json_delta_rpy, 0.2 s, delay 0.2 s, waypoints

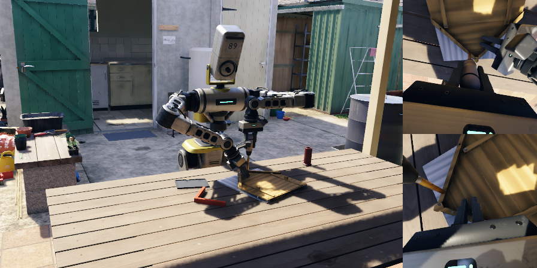R 348 -3 35, 0 58 -82, 100 0 0, 11. L 297 38 159, -1 0 -100, 1 -100 0, 32. Base. Camera 1786 -891 666, -88 40 -25, 41 91 3

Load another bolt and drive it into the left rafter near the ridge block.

{"right": {"position": {"x": 0.0, "y": -0.3, "z": -2.0}, "rotation": {"roll": 0.5, "pitch": 0.1, "yaw": -0.1}}, "left": {"position": {"x": -0.2, "y": 1.3, "z": -3.3}, "rotation": {"roll": 0.1, "pitch": -0.1, "yaw": 0.0}, "grip": 0.20}}
